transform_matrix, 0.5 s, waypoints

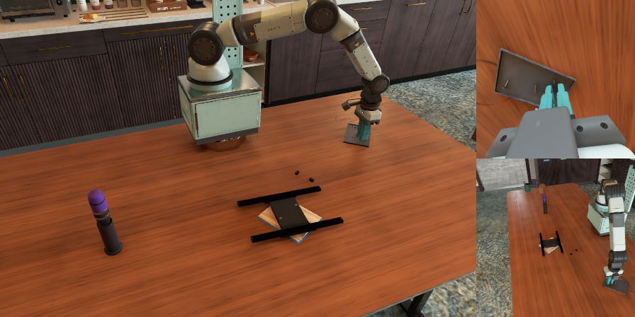R 220 501 789, 0 1 -100, 99 -12 0, 11. Camera 1099 -329 1505, -76 28 -59, 35 94 -1
matrix: 0.117 0.993 0.004 0.220 0.993 -0.117 0.005 0.501 0.005 0.004 -1.000 0.789; gripper: 0.011

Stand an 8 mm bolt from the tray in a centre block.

matrix: 0.114 0.993 0.004 0.220 0.993 -0.114 0.003 0.501 0.003 0.003 -1.000 0.774
